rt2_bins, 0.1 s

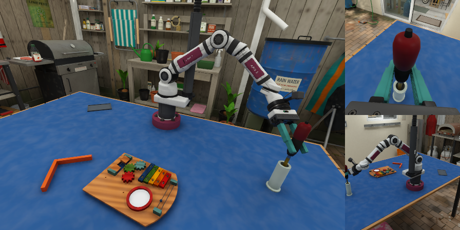R 276 545 190, 78 35 -52, 41 -91 -1, 29. Camera 786 292 485, -85 -28 -46, -34 94 7

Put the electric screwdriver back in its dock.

0 129 128 120 128 128 128 194
